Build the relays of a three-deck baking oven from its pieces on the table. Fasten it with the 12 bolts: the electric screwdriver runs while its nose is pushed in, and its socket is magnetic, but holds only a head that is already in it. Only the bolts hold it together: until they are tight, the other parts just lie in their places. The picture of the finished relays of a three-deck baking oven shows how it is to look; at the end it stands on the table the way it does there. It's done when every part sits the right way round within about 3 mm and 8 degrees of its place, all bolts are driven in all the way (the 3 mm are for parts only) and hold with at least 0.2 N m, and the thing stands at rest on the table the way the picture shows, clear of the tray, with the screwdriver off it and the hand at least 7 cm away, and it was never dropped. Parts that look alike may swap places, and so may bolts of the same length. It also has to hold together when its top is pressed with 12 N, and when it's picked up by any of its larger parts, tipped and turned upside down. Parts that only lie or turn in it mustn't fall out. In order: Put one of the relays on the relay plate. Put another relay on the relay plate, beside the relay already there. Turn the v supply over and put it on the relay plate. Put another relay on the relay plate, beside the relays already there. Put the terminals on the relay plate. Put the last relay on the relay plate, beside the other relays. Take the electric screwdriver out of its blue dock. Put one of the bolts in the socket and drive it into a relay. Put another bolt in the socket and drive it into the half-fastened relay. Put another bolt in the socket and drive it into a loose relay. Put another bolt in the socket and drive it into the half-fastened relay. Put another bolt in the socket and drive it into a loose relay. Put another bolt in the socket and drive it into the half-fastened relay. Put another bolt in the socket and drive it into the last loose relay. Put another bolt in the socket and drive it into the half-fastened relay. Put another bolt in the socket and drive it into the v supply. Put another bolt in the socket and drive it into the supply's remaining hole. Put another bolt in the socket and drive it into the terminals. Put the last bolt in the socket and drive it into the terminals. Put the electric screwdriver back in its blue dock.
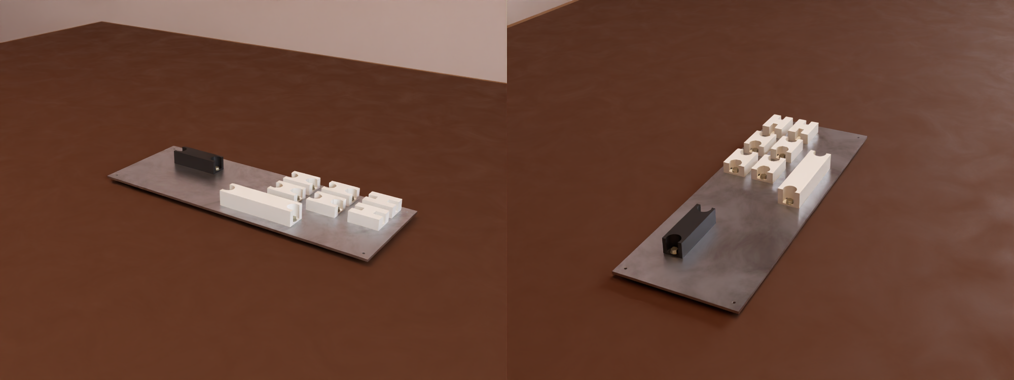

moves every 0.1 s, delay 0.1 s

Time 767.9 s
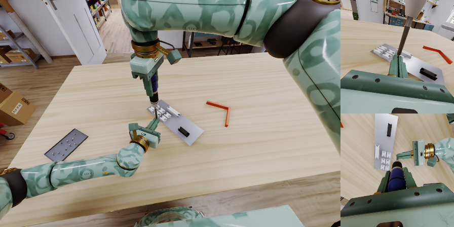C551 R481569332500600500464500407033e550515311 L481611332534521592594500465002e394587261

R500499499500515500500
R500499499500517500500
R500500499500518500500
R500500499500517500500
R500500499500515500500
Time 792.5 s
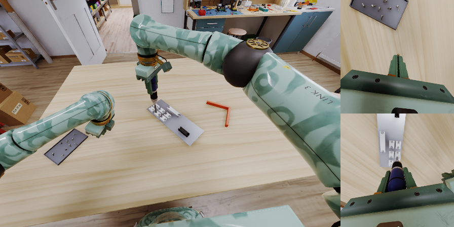C551 R477586353500600500456500410033e536533311 L426617321462591516539501592002e389573269

L547497519507543508500
L550498518508544507500
R500499499 L550498519509544506500
L550497519510543504500
L549497519511543502500
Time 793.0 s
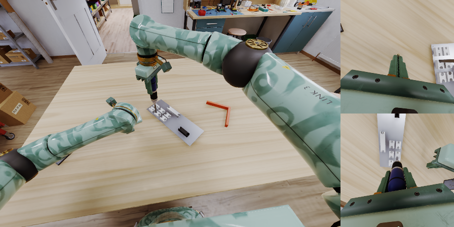C551 R477586353500600501456501410033e536533311 L452616331479582553593501536002e398580272

L551498519511542500500
L552497518509538499500
L550498516508533498500
L545500515506525497500
L537502513504516497500
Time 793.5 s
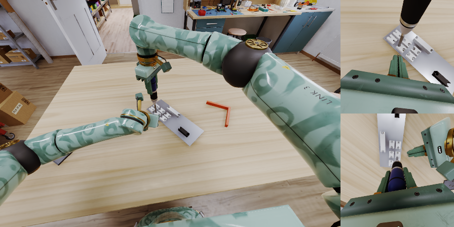C551 R477586353501600501456501410033e536533311 L478616341518572567596501473002e401577277

L528502510502509498500
L519502506
L509501503
L503500500500500499500
hold
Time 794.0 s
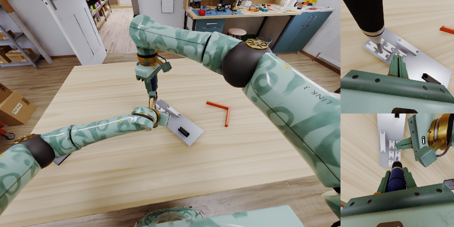C551 R477586353501600501456501410033e536533311 L487617345525571566593500464002e407577280

L500499500
hold
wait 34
L500500499
hold
L501501499
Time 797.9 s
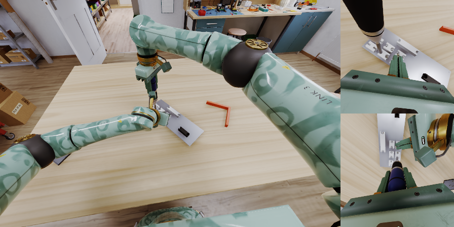C551 R477586353501600501456501410033e536533311 L487617345525571566594500465002e407577280

L501504500
L500506501
R500500499 L500507501
R501501499 L500507500
R501502499 L500506499
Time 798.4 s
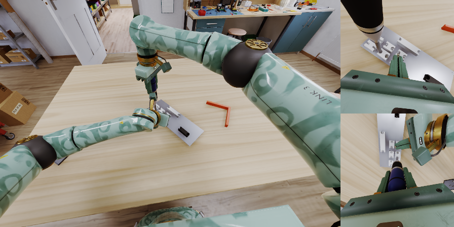C551 R477586353500600501456501410033e536533311 L487620345525571566594500465002e408578280

R501504500 L500504499
R500505500 L500503499
R499505499 L500503499
R500505499 L500502500
L501503500
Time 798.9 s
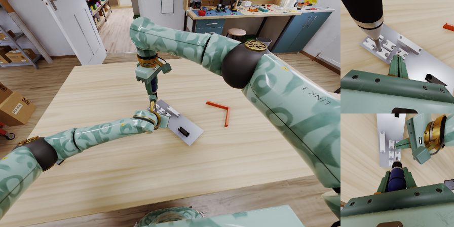C551 R477587353501600501456501410033e536534312 L487622345525570566594500465002e408579279

hold
hold
hold
R501504500
hold
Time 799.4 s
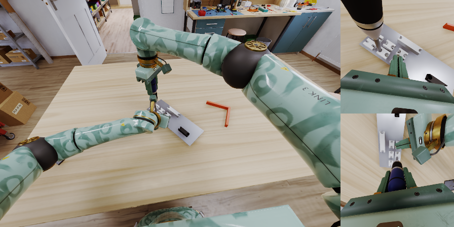C551 R477588353500600501456501410033e537534312 L487622345525570567594500465002e408579279

R500505500
hold
hold
hold
hold
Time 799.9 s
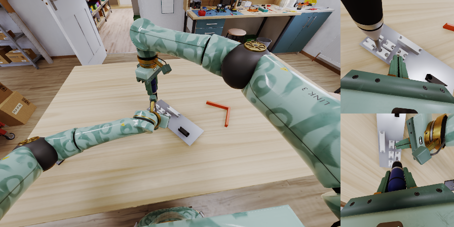C551 R477588354500600501456501410033e536534312 L487622345525570567594500465002e408579279

hold
R500505500
R500505499
hold
hold
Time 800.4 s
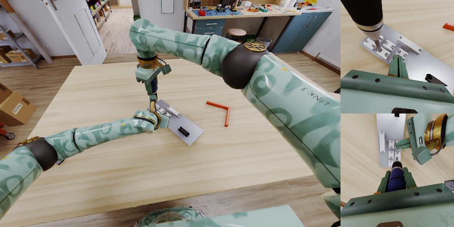C551 R476588353501600501456502410033e536534312 L487622345525570567594500465002e408579279

R501505500
hold
hold
hold
hold
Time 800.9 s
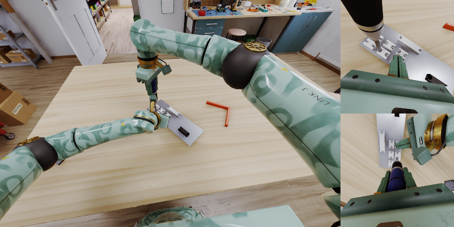C551 R477588353500600501456501410033e537534312 L487622345525570567594500465002e408579279

hold
hold
hold
hold
hold
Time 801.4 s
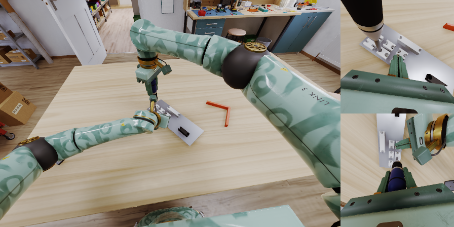C551 R477588353500600501456501410033e537534312 L487622345525570567594500465002e408579279

hold
hold
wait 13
R501501499
R501498500
R501495500
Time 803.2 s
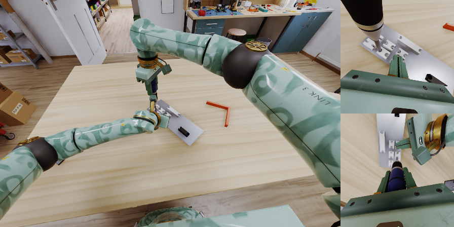C551 R477587353500600501456501410033e537534312 L487622345525570566594500465002e408579279

R501492499
R501486499
R500483499
R499486500
R500491500 L500502500
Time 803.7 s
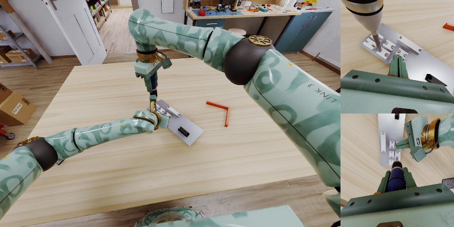C551 R477582353501600501456501410033e536530311 L487622345525570566594500465002e408579279

R500494500 L500500499500500500500
R500495500 L500497499501500500500
R500490499 L499492496505500498500
R500483498 L497487493509500496500
R500476494 L494485488515500494500
